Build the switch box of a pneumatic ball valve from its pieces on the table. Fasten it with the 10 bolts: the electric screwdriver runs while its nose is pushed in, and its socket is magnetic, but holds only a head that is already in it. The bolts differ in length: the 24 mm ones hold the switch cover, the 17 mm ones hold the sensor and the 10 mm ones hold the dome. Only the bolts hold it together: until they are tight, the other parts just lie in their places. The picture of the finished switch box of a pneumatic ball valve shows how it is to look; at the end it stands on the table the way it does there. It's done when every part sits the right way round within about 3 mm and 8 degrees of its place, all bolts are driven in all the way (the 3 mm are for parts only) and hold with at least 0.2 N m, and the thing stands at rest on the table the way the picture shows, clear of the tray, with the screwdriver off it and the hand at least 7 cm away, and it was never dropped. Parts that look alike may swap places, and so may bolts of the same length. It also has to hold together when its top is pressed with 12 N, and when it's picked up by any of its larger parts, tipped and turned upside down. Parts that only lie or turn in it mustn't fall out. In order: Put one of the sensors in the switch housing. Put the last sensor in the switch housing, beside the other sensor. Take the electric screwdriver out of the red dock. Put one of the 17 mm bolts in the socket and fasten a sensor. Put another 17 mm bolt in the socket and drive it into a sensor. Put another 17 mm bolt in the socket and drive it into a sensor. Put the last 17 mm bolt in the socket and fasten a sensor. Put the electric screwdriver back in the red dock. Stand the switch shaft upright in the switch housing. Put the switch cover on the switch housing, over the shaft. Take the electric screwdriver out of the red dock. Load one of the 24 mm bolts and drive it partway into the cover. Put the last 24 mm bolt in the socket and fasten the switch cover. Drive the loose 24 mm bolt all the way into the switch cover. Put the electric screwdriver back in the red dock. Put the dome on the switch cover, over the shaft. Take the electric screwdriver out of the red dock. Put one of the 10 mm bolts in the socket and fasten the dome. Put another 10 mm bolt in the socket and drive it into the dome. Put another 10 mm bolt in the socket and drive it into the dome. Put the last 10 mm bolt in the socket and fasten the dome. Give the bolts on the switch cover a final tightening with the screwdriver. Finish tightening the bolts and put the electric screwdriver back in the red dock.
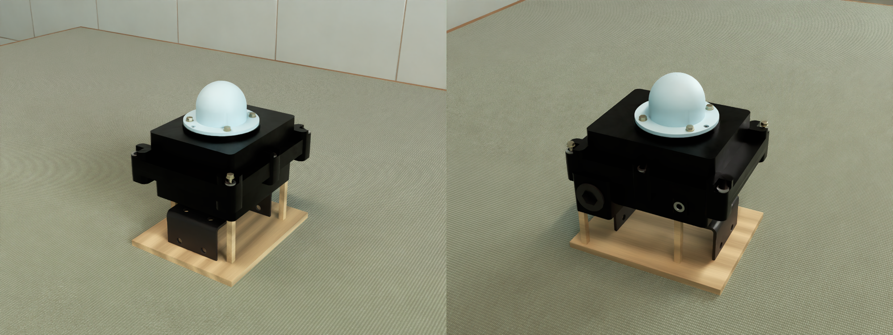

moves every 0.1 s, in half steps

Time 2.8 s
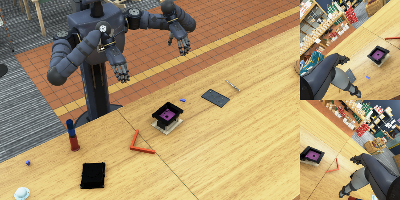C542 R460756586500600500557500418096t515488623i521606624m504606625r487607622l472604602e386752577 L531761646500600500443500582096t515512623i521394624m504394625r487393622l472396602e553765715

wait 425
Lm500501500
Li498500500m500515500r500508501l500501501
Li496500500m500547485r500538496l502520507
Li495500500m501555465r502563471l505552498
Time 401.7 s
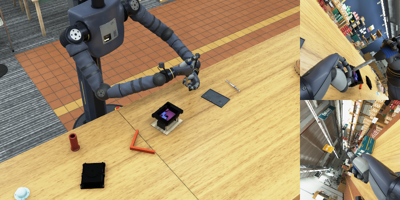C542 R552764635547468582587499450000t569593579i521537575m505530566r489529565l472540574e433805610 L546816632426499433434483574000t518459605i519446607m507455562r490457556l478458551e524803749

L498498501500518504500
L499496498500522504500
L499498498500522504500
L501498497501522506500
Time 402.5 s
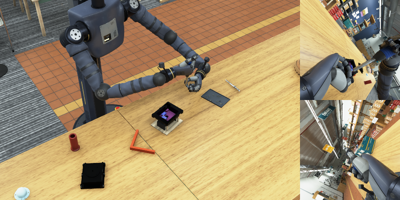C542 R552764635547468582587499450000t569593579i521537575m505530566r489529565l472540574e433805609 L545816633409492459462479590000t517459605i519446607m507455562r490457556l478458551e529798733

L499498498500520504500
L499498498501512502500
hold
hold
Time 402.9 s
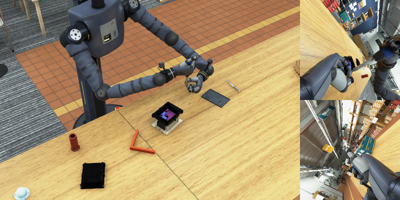C542 R552764634547468582587499450000t569593579i521537575m505530566r489529565l472540574e433805609 L545816633406490468471478593000t517459605i519446607m507455562r490457556l478458551e530796726

hold
hold
hold
L498502501i500503498
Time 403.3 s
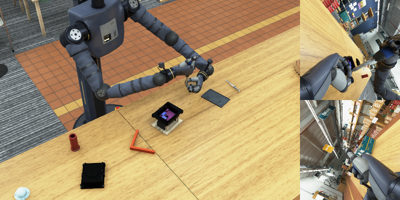C542 R552764635547468582587499450000t569593579i521537575m505530566r489529565l472540574e433805609 L545816633406490468471478593000t517459605i519446607m507455562r490457556l478458551e530796726

L499504503
L499506503t501497499
L499506503m500500501
hold
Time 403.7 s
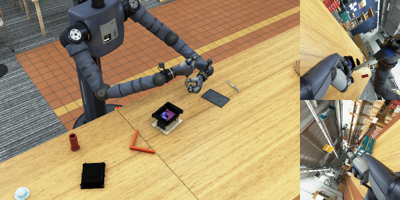C542 R552764635547468582587499450000t569593579i521537575m505530566r489529565l472540574e433805610 L545817633406490468471478593000t517459605i519446607m507455563r490457556l478458551e530796725

L500502500r500500501l500500501
Li500503499
hold
Lm500500501
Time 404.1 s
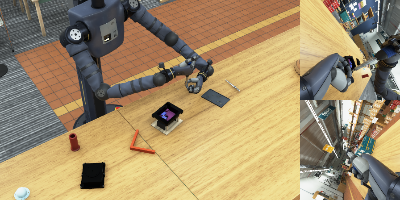C542 R552764635547468582587499450000t569593579i521537575m505530566r489529565l472540574e433805610 L545817633406490468471478593000t517459606i519446607m507455563r490457557l478458552e529796725

hold
hold
Lt501497498
hold
hold
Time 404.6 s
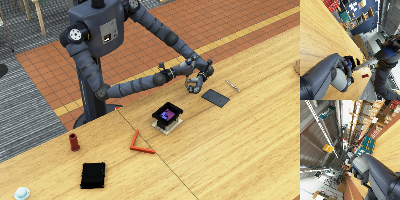C542 R552764635547468582587499450000t569593579i521537575m505530566r489529565l472540574e433805610 L545817633406490468471478593000t518459606i519447607m507455564r490457557l478458552e529796725

hold
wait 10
L498498501500502500500t501496498i501503498
L501498502501504502500i501504498m500500499r500500499
L500498500501504502500t501495497l501500499
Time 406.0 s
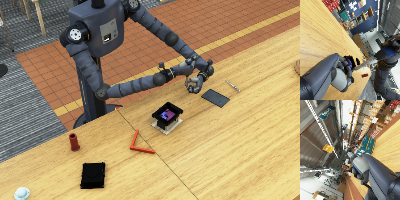C542 R552764635547468582587499450000t569593579i521537575m505530566r489529565l472540574e433805610 L545817633405490469472478593000t518459606i519447607m507455564r490458557l478458552e530796724

L499498498500504500500r500499499
L498498501498506501500
L500498500499506503500
L500498500501506502500
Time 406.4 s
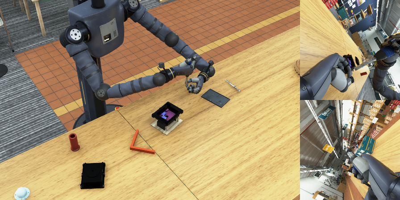C542 R552764635547468582587499450000t569593579i521537575m505530566r489529565l472540574e433805610 L545817633404489473476478594000t518459606i519447607m507455563r490457556l478458551e530795720

L500496500500506500500
L500496500500504500500
L500494500500504500500
L498496501
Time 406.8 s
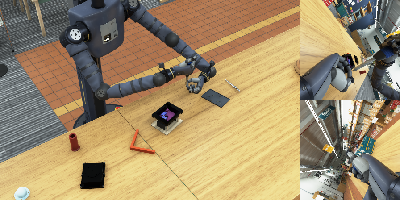C542 R552764635547468582587499450000t569593579i521537575m505530566r489529565l472540574e433805610 L546816634404488476479478595000t518459606i519447607m507455563r490457556l478458551e530793717

hold
hold
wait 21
L499498498
hold
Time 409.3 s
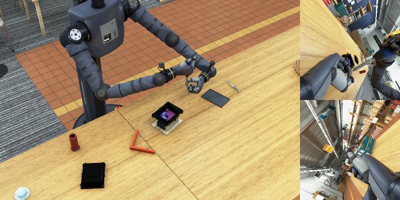C542 R552764635547468582587499450000t569593579i521537575m505530566r489529565l472540574e433805610 L545816633403488477480478595000t518459606i519447607m507455563r490457556l478458551e530793717

hold
hold
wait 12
Lt501495497
L499500498
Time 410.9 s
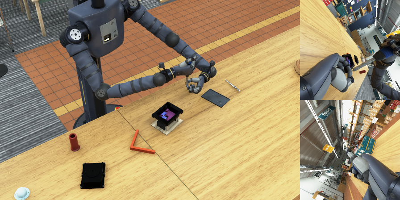C542 R552764635547468582587499450000t569593579i521537575m505530566r489529565l472540574e433805610 L545816633403488477480478595000t518459606i519447607m507455563r490457556l478458551e530793717

hold
hold
L497498499
hold
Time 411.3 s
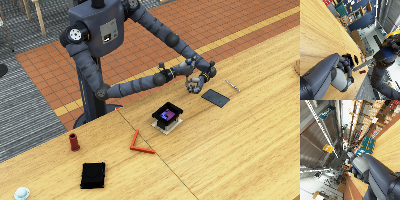C542 R552764635547468582587499450000t569593579i521537575m505530566r489529565l472540574e433805610 L545816633403488477480478595000t518459606i519447607m507455563r490457556l478458551e530793717

hold
hold
hold
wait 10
L500498500
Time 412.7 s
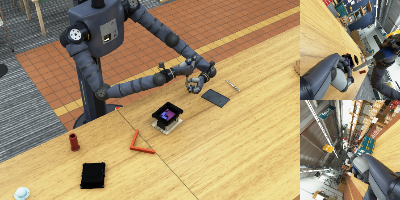C542 R552764635547468582587499450000t569593579i521537575m505530566r489529565l472540574e433805610 L545816633403488477480478595000t518459606i519447607m507455563r490457556l478458551e530793717

hold
Rr500501495 L498496501499492498500
L498496501501484497500
L499498503500480496500e501518564
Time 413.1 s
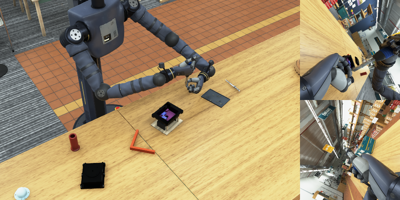C542 R552764634547468582587499450000t569593579i521537575m505530566r489529565l472540574e433805609 L545815633405489471474478594000t518459606i519447608m507455563r490457556l478458551e530795723

L499498503499480494500
L498498501500480496500
L499498503500478496500
L499498503500478496500
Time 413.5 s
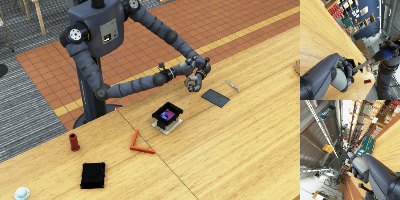C542 R552764634547468582587499450000t569593579i521537575m505530566r489529565l472540574e433805609 L545815632410493457459479589000t518459606i519447608m507455563r490457556l478458551e529798735

L499498503500480496500
L499498503500480496500
L498500501499478494500
L496500502497478495500
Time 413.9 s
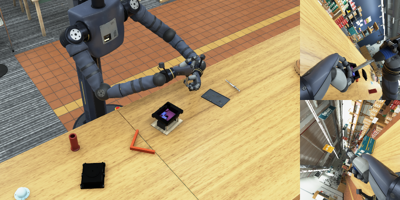C542 R552764635547468582587499450000t569593580i521537575m505530566r489529565l472540574e433805610 L546815632418497443445481581000t518459606i519447608m507455563r490457556l478458551e527801744

L497498504498480496500
L499498503500480496500
L501498502500480496500
L500500500500486496500
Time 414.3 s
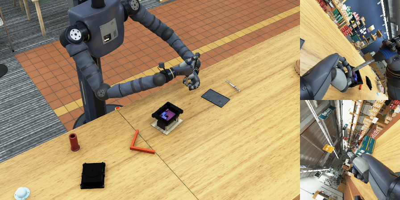C542 R552764635547468582587499450000t569593580i521537575m505530566r489529565l472540574e433805610 L546815632427499431432484572000t518459606i519447608m507455563r490457556l478458551e524803751

hold
hold
Rm500502494
L498498501
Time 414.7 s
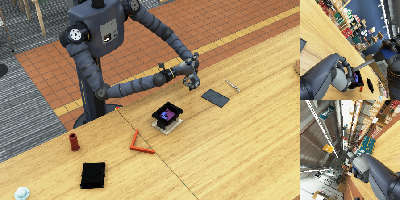C542 R552764635547468582587499450000t569593580i521537575m505530566r489529565l472540574e433805610 L546815632429500430430484570000t518459606i519447608m507455563r490457556l478458551e523803751

hold
L498502501
L498504501t501496498
L498506501
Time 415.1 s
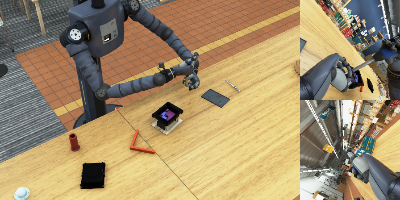C542 R552765635547468582587499450000t569593580i521537575m505530566r489529565l472540574e433805610 L546816632429500430431485570000t518459606i519447608m507455563r490457556l478458551e523803751

L498508501i500503498
hold
Ll500500501
L500502500r500500501
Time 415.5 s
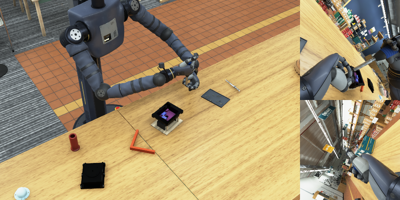C542 R552764635547468582587499450000t569593580i521537575m505530566r489529565l472540574e433805610 L546816632429500430431485570000t519459606i519447607m507455563r490457556l478458551e523804751

Lm500500501
hold
hold
Lt500496498
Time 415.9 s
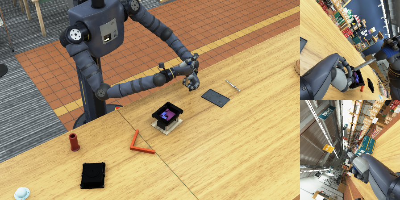C542 R552764635547468582587499450000t569593580i521537575m505530566r489529565l472540574e433805610 L546817632429500430431484570000t519459606i519447608m507455564r490457557l478458552e523804751

hold
hold
Lr500501500
hold
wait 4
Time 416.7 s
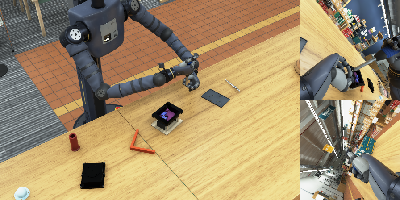C542 R552764635547468582587499450000t569593580i521537575m505530566r489529565l472540574e433805610 L546817632429500430431484570000t519459606i519447608m507455564r490458557l478458552e523804751

hold
hold
Lt499496498
hold
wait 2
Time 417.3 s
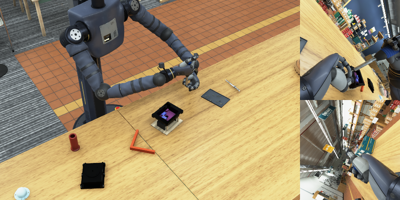C542 R552764635547468582587499450000t569593580i521537575m505530566r489529565l472540574e433805610 L546817632429500430431484570000t518459606i519446608m507455564r490458557l478458552e523804751

hold
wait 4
Lt500498499i500502499
Lt500499500i500501500
Lt500501500i500499500
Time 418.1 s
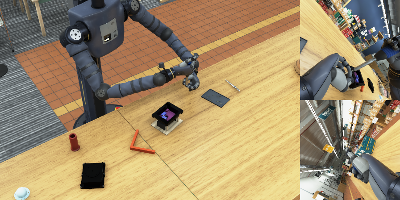C542 R552764635547468582587499450000t569593580i521537575m505530566r489529565l472540574e433805610 L546817632429500430431484570000t518459606i519446608m507455564r490458557l478458552e523804751

R500500500 Lt500503500i500497500
Lt500504500i499496500
Lt500506500i499494500m500500501r500500501l500500501
Lm500501505r500501504l500500503
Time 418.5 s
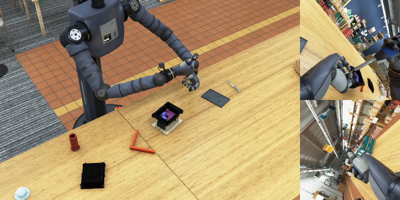C542 R552764635547468582587499450000t569593580i521537575m505530566r489529565l472540574e433805610 L546817632429500430431484570001t518464606i518441608m507455565r490458558l478458552e522804751

Lm500500506l501502505
L503500505m500500506l500501503
L514502516m500500505r500502504l501502504
R497494499e498494487 L526504523m500501504
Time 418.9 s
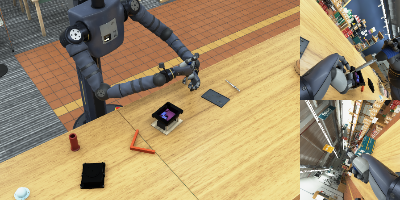C542 R552765634547468582587499450000t569593580i521537575m505530566r489529565l472540574e433805610 L548817634429500430431484570003t518466606i518439608m507456572r490460563l479460557e522804752

R491482495498500501500 L531508519501502497500m499500502r500501503l501501503
R480472485496502500500 L527510501503506492500m499500501r500500502e517486481
R459476469491502500500 L512504464508510483500m500500501l500500501
R442488452487504502500 L496500435512512474500m500500501r500499501
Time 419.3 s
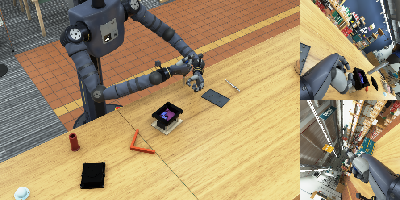C542 R546760630548472583586497449000t569593580i521537575m505530566r489529565l472540574e428802602 L552819631426509434433488573004t518466606i518439608m506457574r490460565l479461559e526801747

R434502445484504503500e430488445 L486498423512514470500
R431514442483504501500e428498461 L484496424512516470500
R433528443483506501500 L482496429514516469500
R439540445483506501500 L482496433514514469500
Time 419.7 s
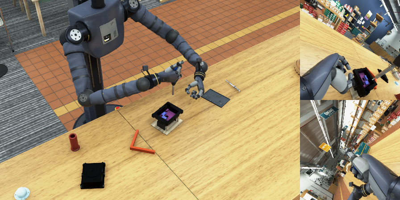C542 R532765617553482583583492445000t569593580i521537575m505530566r489529565l472540574e412802593 L548820615423532445441495580004t518466606i518439608m506457574r490460566l479461560e531795731

R446550450485504501500 L480498434511512473500
R455556461487502500500 L481500436510512475500
R472554478e471526523 L484500448508510481500
R488548493496500500500 L488500466505506487500
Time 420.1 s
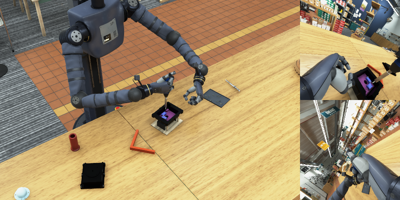C542 R523777609554489583582488445000t569593580i521537575m505530566r489529565l472540574e402808596 L545820603425548454447498585004t518466606i518439608m506457574r490460566l479461560e532790717

R496540502 L496500486
R500530504
R501514502
R500504500
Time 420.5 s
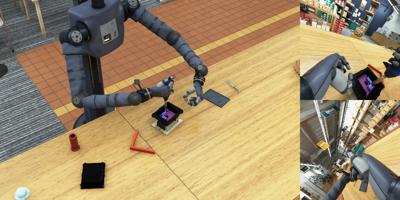C542 R524783610554489583582488445000t569593580i521537575m505530566r489529565l472540574e402811601 L545821602426549455447499585004t518466606i518439608m506457574r490460566l479461560e532789715

hold
hold
hold
hold
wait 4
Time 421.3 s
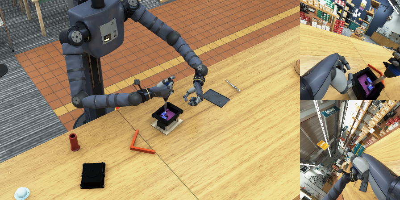C542 R523783610554489583582488445000t569593580i521537575m505530566r489529565l472540574e402811600 L545821602426549455447499585004t518466606i518439608m506457574r490460566l479461560e532789715

hold
hold
hold
hold
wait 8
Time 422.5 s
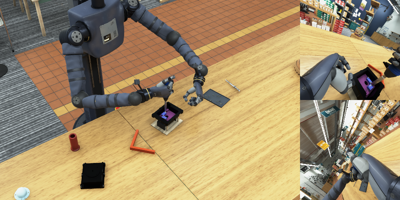C542 R523783610554489583582488445000t569593580i521537575m505530566r489529565l472540574e402811600 L545821602426549455447499585004t518466606i518439608m506457574r490460566l479461560e532789715

hold
hold
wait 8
R501500502
R503502505
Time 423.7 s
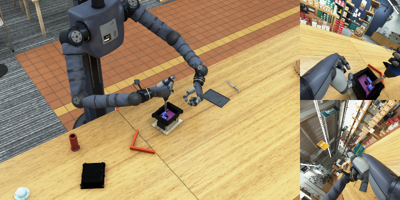C542 R524783610554489583582488445000t569593580i521537575m505530566r489529565l472540574e402811601 L545821602426549455447499585004t518466606i518439608m506457574r490460566l479461560e532789715

R503502507
hold
hold
hold
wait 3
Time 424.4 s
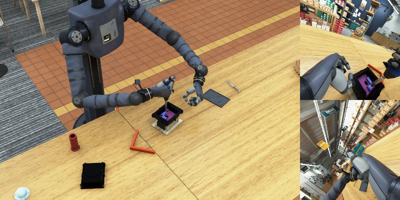C542 R524783611554489583582488445000t569593580i521537575m505530566r489529565l472540574e403811601 L545821602426549455447499585004t518466606i518439608m506457574r490460566l479461560e532789715

hold
hold
hold
hold
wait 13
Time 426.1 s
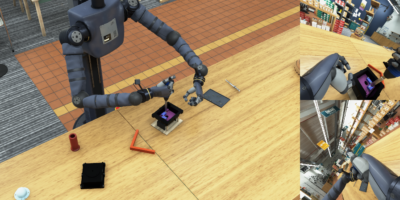C542 R524783611554489583582488445000t569593580i521537575m505530566r489529565l472540574e402811601 L545821602426549455447499585004t518466606i518439608m506457574r490460566l479461560e532789715

hold
R500500500
hold
R499502498
R500502500
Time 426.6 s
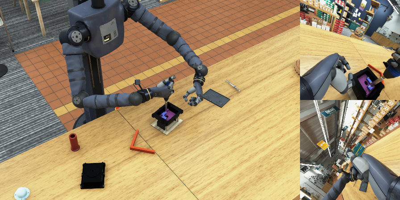C542 R524784610554489583582488445000t569593580i521537575m505530566r489529565l472540574e403812601 L545821602426549455447499585004t518466606i518439608m506457574r490460566l479461560e532789715

R500502500
hold
hold
hold
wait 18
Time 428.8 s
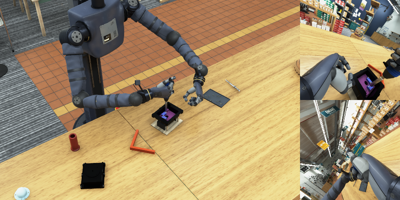C542 R524784610554489583582488445000t569593580i521537575m505530566r489529565l472540574e403812601 L545821602426549455447499585004t518466606i518439608m506457574r490460566l479461560e532789715

hold
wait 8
R500502500
R501508502
R501510502
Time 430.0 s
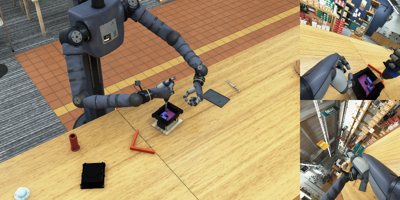C542 R524786610554489583582488445000t569593580i521537575m505530566r489529565l472540574e403812602 L545821602426549455447499585004t518466606i518439608m506457574r490460566l479461560e532789715

R498508501
R498504501
R500504500
R500504500
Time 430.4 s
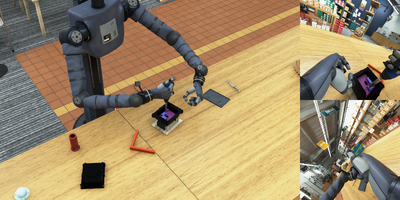C542 R524786610554489583582487445000t569593580i521537575m505530566r489529565l472540574e403813603 L545820602426549455447499585004t518466606i518439608m506457574r490460566l479461560e532789715

hold
R500504500 L499500498
hold
hold
L500500500
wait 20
R500502500
R500498500
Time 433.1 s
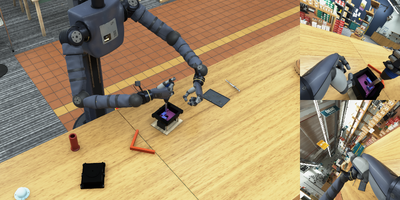C542 R524786611554490583582488445000t569593580i521537575m505530566r489529565l472540574e403813603 L545820602426549455447499585004t518466606i518439608m506457574r490460566l479461560e532789715

R500496500
R498496501
Rm500502494
hold
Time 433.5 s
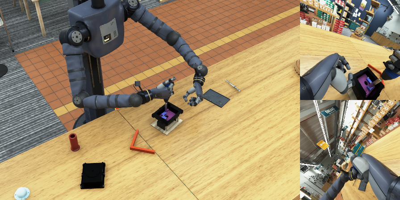C542 R524786611554489583582488445000t569593580i521537575m505530566r489529565l472540574e403813603 L545820602426549455447499585004t518466606i518439608m506457574r490460566l479461560e532789715

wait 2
R499500503
R499502503
hold
R500502500
